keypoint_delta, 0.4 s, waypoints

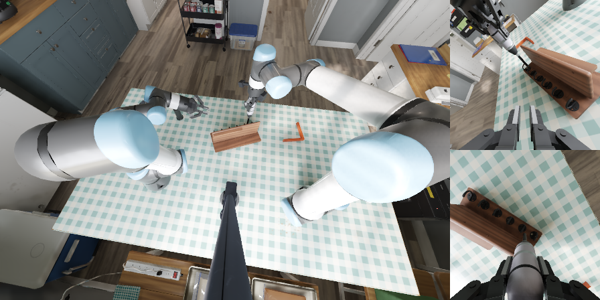R 141 622 546, -1 100 1, 67 0 74, 35. L -113 663 554, 84 53 10, -25 56 -79, 13. Camera 842, 0 91 42, 100 0 0

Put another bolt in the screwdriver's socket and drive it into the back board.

R500524501505500507493501494 L422486540456544509473545482
